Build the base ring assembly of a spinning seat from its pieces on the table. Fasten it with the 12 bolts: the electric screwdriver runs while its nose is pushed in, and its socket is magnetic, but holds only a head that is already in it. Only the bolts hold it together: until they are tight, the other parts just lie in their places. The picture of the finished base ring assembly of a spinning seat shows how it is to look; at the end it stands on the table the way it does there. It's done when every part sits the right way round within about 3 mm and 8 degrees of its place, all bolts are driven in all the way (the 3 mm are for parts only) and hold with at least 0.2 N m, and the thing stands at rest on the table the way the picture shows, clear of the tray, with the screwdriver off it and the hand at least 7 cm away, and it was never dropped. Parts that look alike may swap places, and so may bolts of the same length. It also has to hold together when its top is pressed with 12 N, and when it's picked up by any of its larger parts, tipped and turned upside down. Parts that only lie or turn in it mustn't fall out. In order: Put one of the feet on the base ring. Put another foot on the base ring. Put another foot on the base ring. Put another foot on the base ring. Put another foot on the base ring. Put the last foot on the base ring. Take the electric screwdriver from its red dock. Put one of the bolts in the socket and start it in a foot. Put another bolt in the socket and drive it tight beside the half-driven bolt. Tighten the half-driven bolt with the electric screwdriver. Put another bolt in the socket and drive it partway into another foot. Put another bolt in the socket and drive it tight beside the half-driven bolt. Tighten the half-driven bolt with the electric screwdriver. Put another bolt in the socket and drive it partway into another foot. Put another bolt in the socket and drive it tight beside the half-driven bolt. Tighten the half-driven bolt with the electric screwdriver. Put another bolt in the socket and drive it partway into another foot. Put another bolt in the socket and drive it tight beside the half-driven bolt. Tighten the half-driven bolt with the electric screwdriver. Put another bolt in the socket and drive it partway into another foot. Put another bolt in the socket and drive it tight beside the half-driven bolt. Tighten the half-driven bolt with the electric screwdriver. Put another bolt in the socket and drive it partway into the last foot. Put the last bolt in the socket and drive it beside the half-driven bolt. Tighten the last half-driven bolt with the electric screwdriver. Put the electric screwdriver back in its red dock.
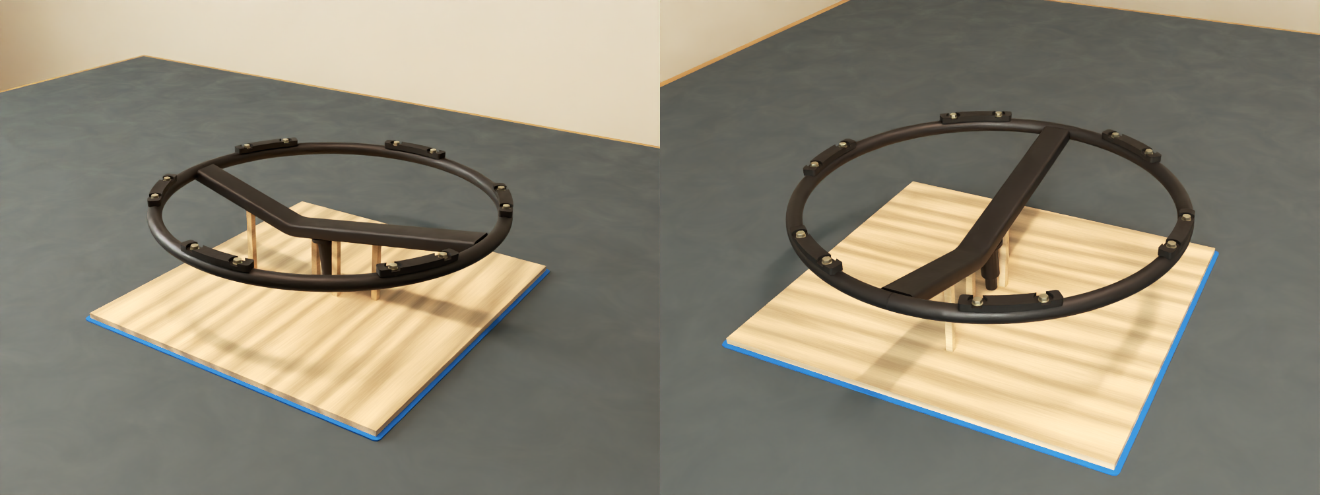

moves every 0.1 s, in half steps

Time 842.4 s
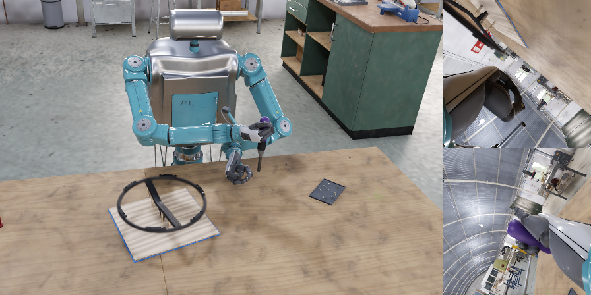C531 R558684600590461522525504403000t564597578i521530579m505527565e440712625 L537739590569497428572488569000t518459606i520447607m506455563e575738689

R478494490
R462496482
R452502479
R458512482
R476516489e478512502
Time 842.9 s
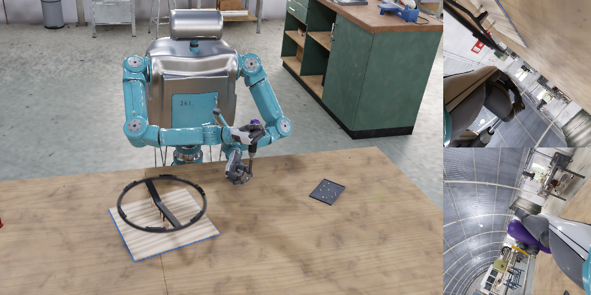C531 R549685596590462521525504403000t564597578i521530579m505527565e432713624 L537739590569497428572488569000t518459606i520447607m506455563e575738689

R490514497
R498508499
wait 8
R500498500
hold
hold
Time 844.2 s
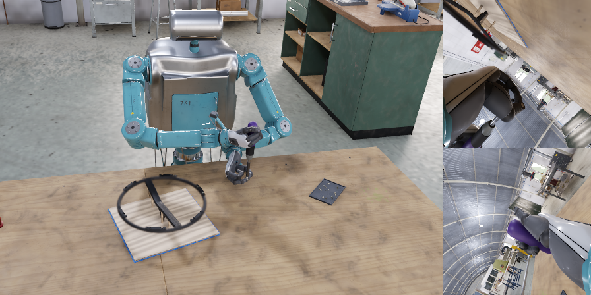C531 R548687595590461522525504403000t564597578i521530579m505527565e431715625 L537739590569497428572488569000t518459606i520447607m506455563e575738689

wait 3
R502500496
R504502493
R503508495
R503514499
R502514501
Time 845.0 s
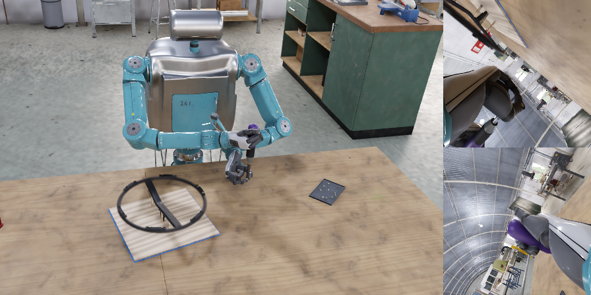C531 R548688594590462522525504403000t564597578i521530579m505527565e432716626 L537739590569497428572488569000t519459606i520447607m506455563e575738689

R504516500 Lt500497498
R503516499
R502512501
R499502502
R497492501
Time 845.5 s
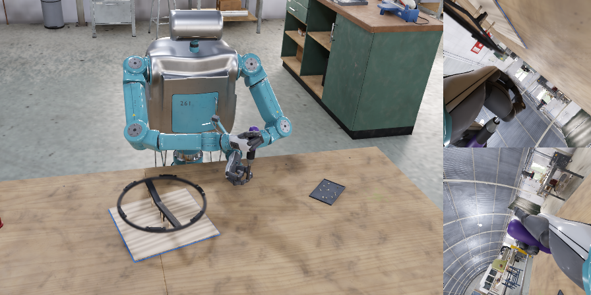C531 R549690594590463522525504403000t564597578i521530579m505527565e432717626 L537740590569497428572488569000t519459606i520446607m506455563e575738689

R496488500
R496486500
R496484500
R497484501
R499484502
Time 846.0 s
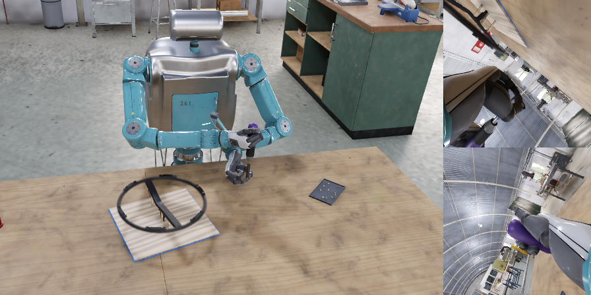C531 R548687594590462522525505403000t564597578i521530579m505527565e431715625 L537738590569497428572488569000t519459606i520446607m506455563e575738689

R500486500
hold
hold
hold
hold
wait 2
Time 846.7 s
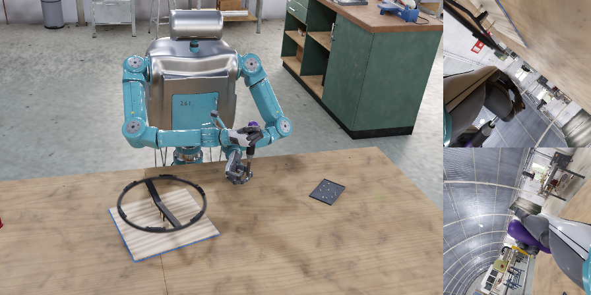C531 R548685594590461522525504403000t564597578i521530579m505527565e431714624 L537739590569497428572488569000t519459606i520446607m506455563e575738689

L500500500500508500500
R501500503 L502500501498522499500
R501502503 L502498501498532499500
L502498501498536499500
R500502500 L502498501496536498500
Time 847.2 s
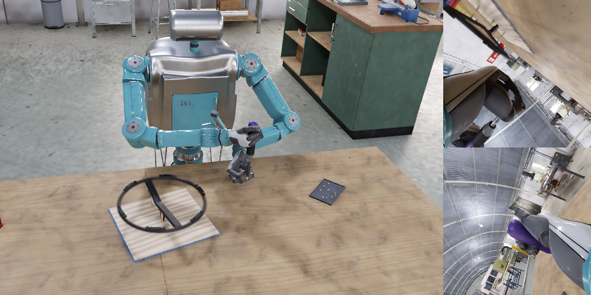C531 R548686594590461522525504403000t564597578i521530579m505527565e431714624 L536739590550495414586488550000t519459606i520446607m506455563e584734692

L503498499496536498500
R502502501 L504498500498536499500
L504500500498536499500
L502500501498528499500
hold
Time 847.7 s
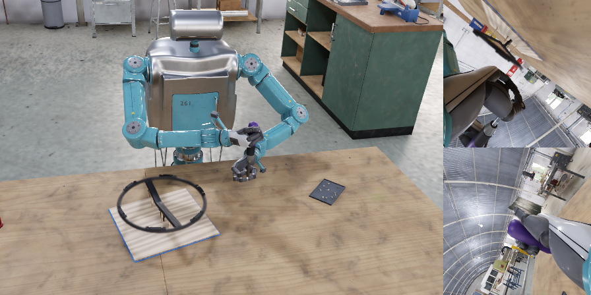C531 R548686594590461522525504403000t564597578i521530579m505527565e431714625 L536738590524493403596488524000t519459606i520446607m506455563e592727697

hold
L500500500t499497498
hold
hold
hold
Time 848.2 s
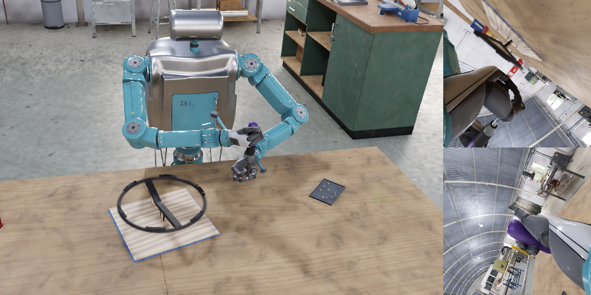C531 R548686594590461522525504403000t564597578i521530579m505527565e431714625 L536739590524493403596488524000t518459605i520446607m506455563e593727698

hold
hold
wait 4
R501502498
hold
R501506498
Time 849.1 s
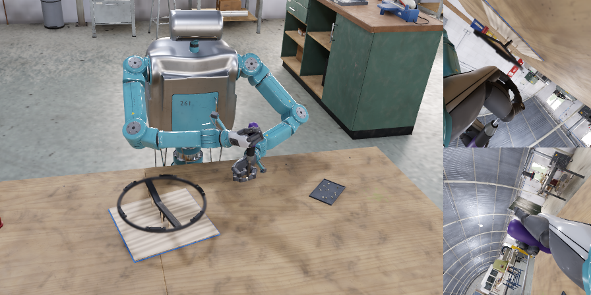C531 R548687594590461522525504403000t564597578i521530579m505527565e432715625 L536739590524493403596488524000t518459605i520446607m506455563e592727698

R502510501
R502516501
R503516499
R503518499
R501516498 Lt500497499
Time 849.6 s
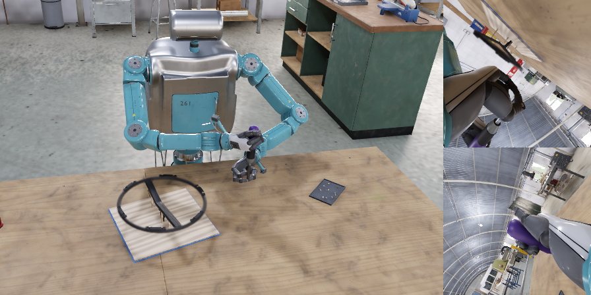C531 R549690594590462522525504403000t564597578i521530579m505527565e433718627 L536739590524493403596488524000t519459605i520446607m506455563e592728698

R498508499
R497498501
R496490500
R495488502
R496486500
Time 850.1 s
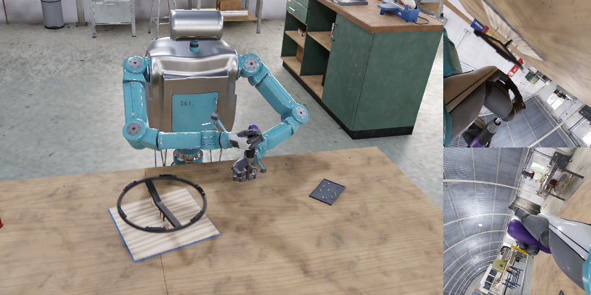C531 R548688594590462522525505403000t564597578i521530579m505527565e432716625 L536738589524493403596488524000t519459606i520447607m506455563e592728698

R497484501
R500482500
R502484501 Li500503499
hold
R500496500
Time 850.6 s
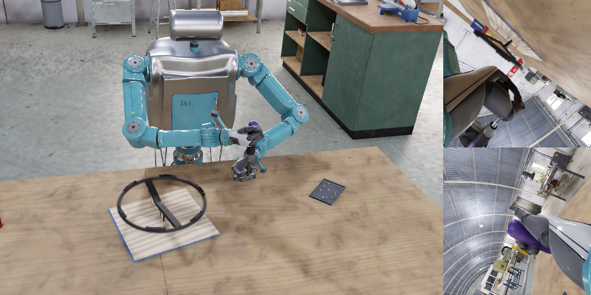C531 R548685594590461522525504403000t564597578i521530579m505527565e432714624 L536738590524493403596488524000t518458606i519448607m506455563e593727698

Li500502499
Lt500497498
R502500501
hold
hold
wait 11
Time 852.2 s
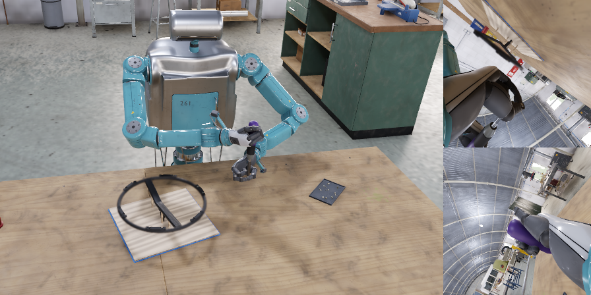C531 R548685594590461522525504403000t564597578i521530579m505527565e432714624 L536739590524493403596488524000t518458605i519448607m506455563e592727698

hold
hold
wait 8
L499502502
L499506506
L498510517
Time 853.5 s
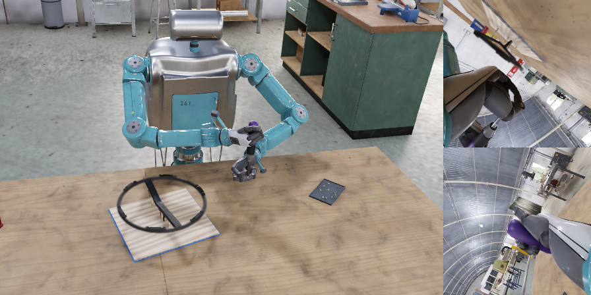C531 R548685594590461522525504403000t564597578i521530579m505527565e432714624 L536739590524493403596488524000t518458605i519448607m506455563e592728698

L495512527
L492510536504500502500
L492502541508498507500
L496496537512496511500
L500492530518494517500
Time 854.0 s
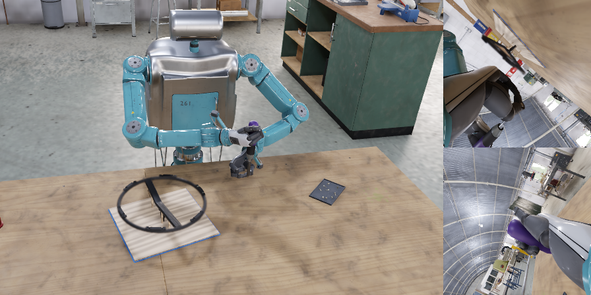C531 R548685594590461522525504403000t564597578i521530579m505527565e432714624 L534741599525499403596491525000t518458605i519448607m506455563e595727703

L503490524523494521500
L505488521526492523500
L507486517530492525500
L508484515530494525500
L509484516530494525500
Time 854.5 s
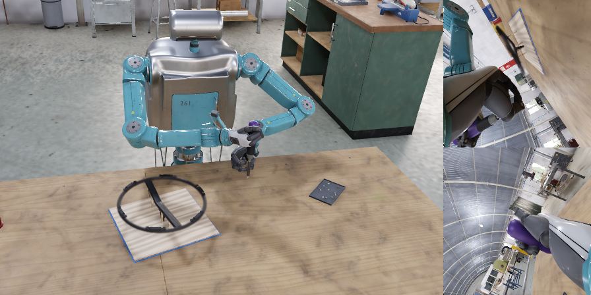C531 R548685594590461522525504403000t564597578i521530579m505527565e432714624 L536738605528528408595505531000t518458605i519448607m506455563e600719702

L508486518530492525500
L507486517528492524500
L508486515528492524500
L510484515530492525500
L511484513530492525500
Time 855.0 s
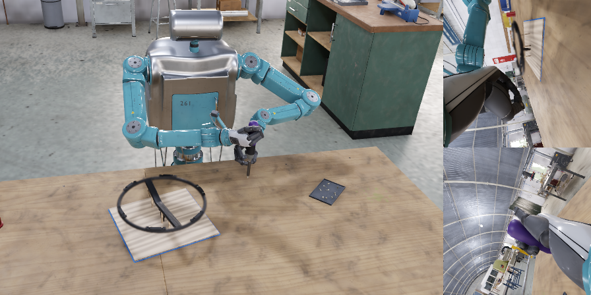C531 R548685594590461522525504403000t564597578i521530579m505527565e432714624 L538736610525557422590517541000t518458605i519448607m506455563e605710701

L509484514528494524500
L510486515528494524500
L510486515530492525500
L510486515530492525500
L510488515530492525500
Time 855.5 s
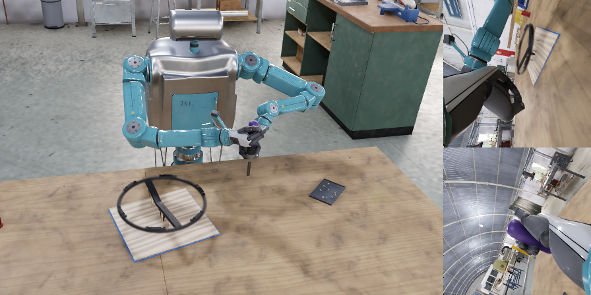C531 R548685594590461522525504403000t564597578i521530579m505527565e432714624 L540733614513580441581525552000t518458605i519448607m506455563e608702702

L510490515530492525500
L510488515530492525500
L510486515528494524500
L510488515528494524500
L511490513528492524500
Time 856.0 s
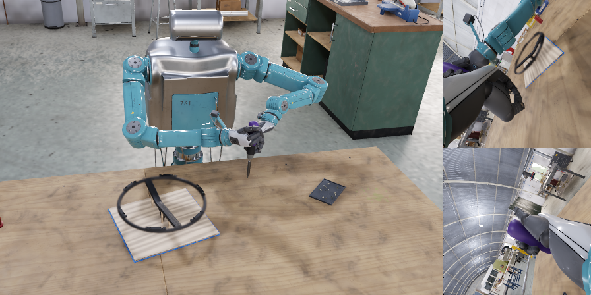C531 R548685594590461522525504403000t564597578i521530579m505527565e432714624 L542730619496593464571528564000t518458605i519448607m506455563e611696704

L509490512527492521500
L508492511522494519500
L505496507514498512500e503488504
L503498504508498507500
hold
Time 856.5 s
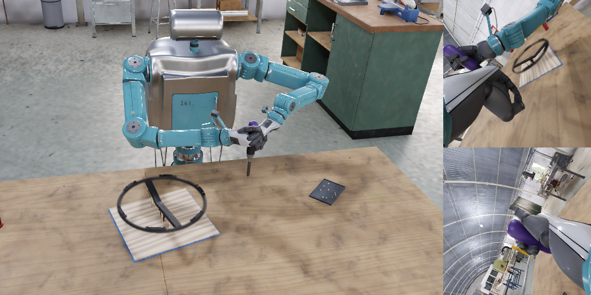C531 R548685594590462522525504403000t564597578i521530579m505527565e432714624 L543729622484597480564526572000t518458605i519448607m506455563e611693705

L500500500502500501500
hold
hold
hold
hold
B500499500
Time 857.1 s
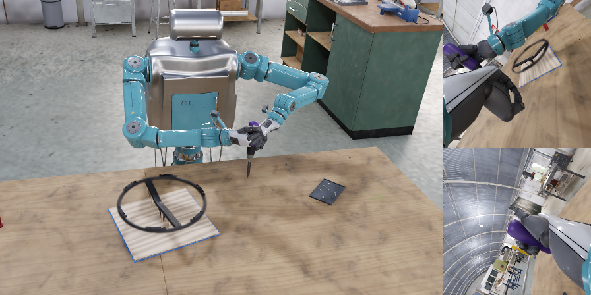C531 R548685594590461522525504403000t564597578i521530579m505527565e432714624 L543729622483597481564526572000t518458605i519448607m506455563e611693705

B500490500
B501475500
B502461500
B502451500
B501446500
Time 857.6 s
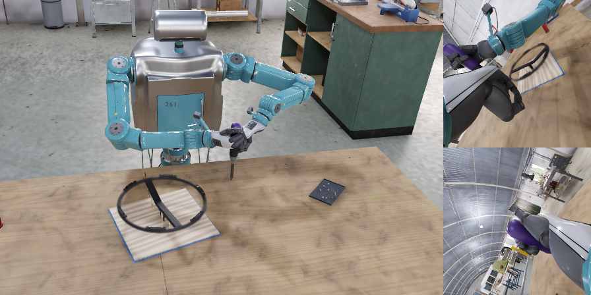C531 R530685589590461522525504403000t564597578i521530579m505527565e417714620 L525729617483597481564526572000t518458605i519448607m506455563e596693701

B501447501
B502454501
B502466500
B501481500
hold
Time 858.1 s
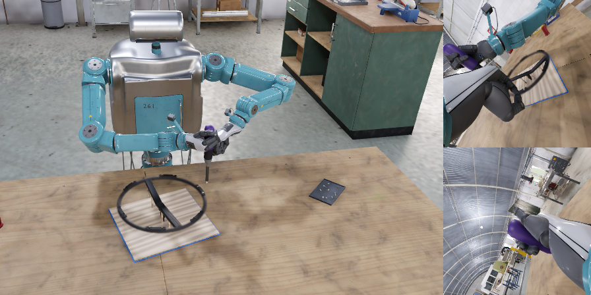C531 R511685584590461522525504403000t564597578i521530579m505527565e395714614 L506729612484597481564525572000t518458605i519448607m506455563e575693695

hold
hold
hold
hold
hold
hold
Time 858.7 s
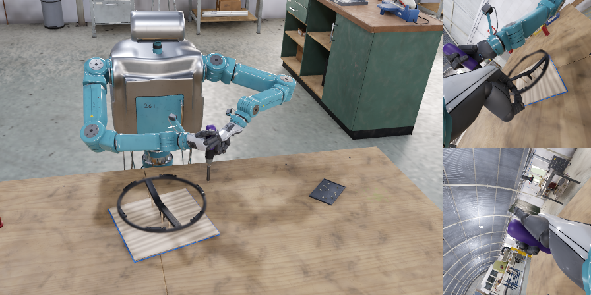C531 R513685584590461522525504403000t564597578i521530579m505527565e396714614 L507729612483597481564526572000t518458605i519448607m506455563e575693695

hold
hold
hold
hold
hold
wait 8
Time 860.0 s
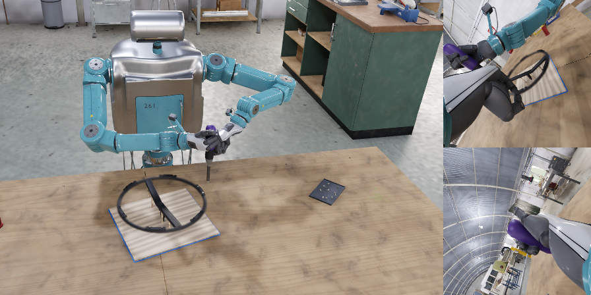C531 R512685584590461522525504403000t564597578i521530579m505527565e396714614 L507729612483597481564526572000t518458605i519448607m506455563e575693695

hold
hold
hold
hold
hold
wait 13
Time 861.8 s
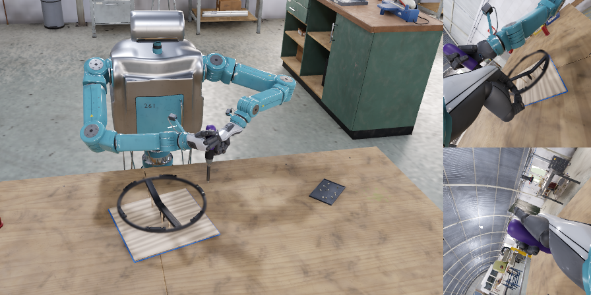C531 R512685584590461522525504403000t564597578i521530579m505527565e396714614 L507729612483597481564526572000t518458605i519448607m506455563e575693695

hold
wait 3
R500496500 L500500496t501493496i501507497m500500501
R500492500 L504500484499498502500t502486491i503513492m500500502
R499488493499502502500 L509502466499496502500i503512492
R496486482499508502500 L514504444498492504500t501494495i501504496m500502503
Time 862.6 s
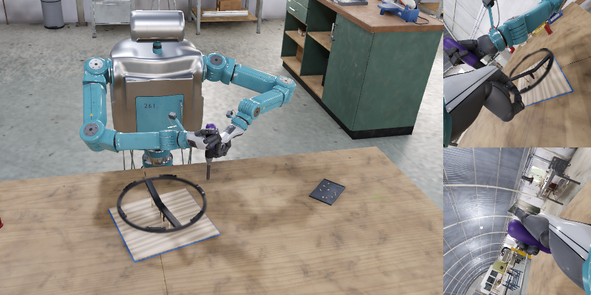C531 R512683583590462521524504403000t564597578i521530579m505527565e396712614 L509729607483596480562527574000t518458606i519449607m507456565e575694693

R494488465499516502500 L517504423498490504500t500504500i500495500m500502505
R489494449499524502500 L519506406497488505500t500509501i499491501m500501505
R487500436499530502500 L519510397497486505500
R486508424500534500500 L519512394499486506500m500500502
R486514420500536500500 L516514395500486504500m500499504
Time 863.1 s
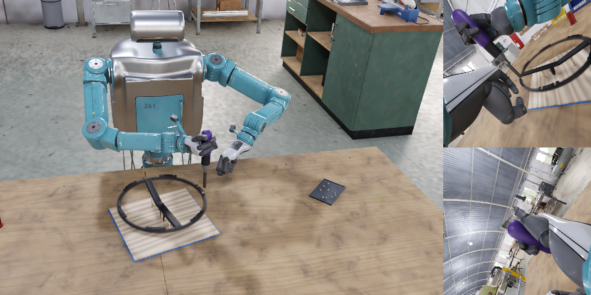C531 R509684566592461498499504400000t564597578i521530579m505527565e398710613 L514731581480595477552530580003t518467607i518440608m507457571e568700677

R484516421499536502500 L511520395502484505500e453510427
R486518429499534502500 L506528396504484505500m500500502
R489522440499528502500 L501536398504484505500m500500501
R493526458500522500500 L493548403507484504500
R495526475500514500500 L482556411512484504500
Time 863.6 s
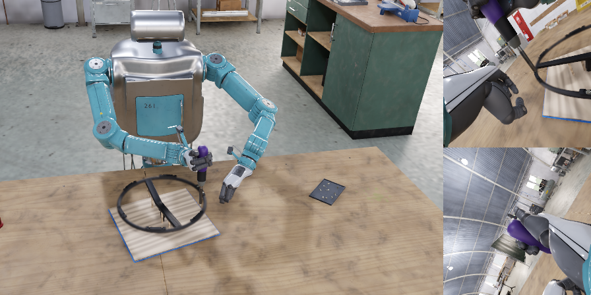C531 R507689550589461476475503403000t564597578i521530579m505527565e407710616 L514741555478596481539527588004t518467607i518439608m507457574e551703657

R499524490 L473558424514484503500
R500516496502502501500 L466556441513486500500
R501510498 L466550459512490499500
L473536474508492498500
L483522489505496498500
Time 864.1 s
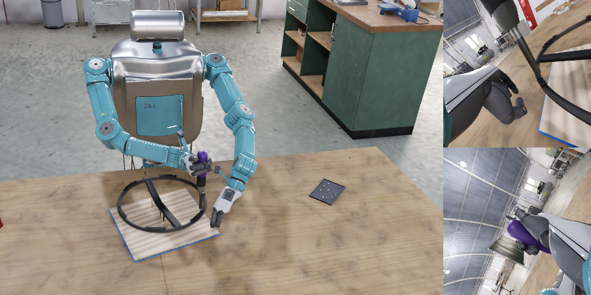C531 R506693548588461474473503404000t564597578i521530579m505527565e409712617 L506754543478597490531517594004t518467607i518439608m507457574e527701641

hold
L498502499
hold
hold
hold
hold
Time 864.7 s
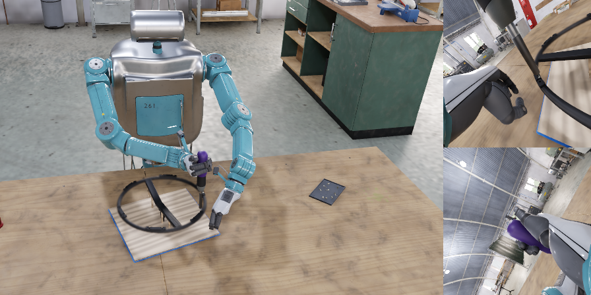C531 R506693549588461474473503404000t564597578i521530579m505527565e409712617 L506754543478597490531517594004t518467607i518439608m507457574e525701640

hold
hold
hold
hold
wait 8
R500500500
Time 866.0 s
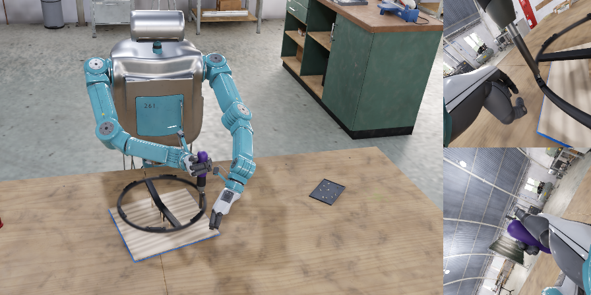C531 R506693549588461474473503404000t564597578i521530579m505527565e409712617 L506754543478597490531517594004t518467607i518439608m507457574e525701640

R501506498e502494496
R502510496
R503510495
R504506497e505490496
R503504499
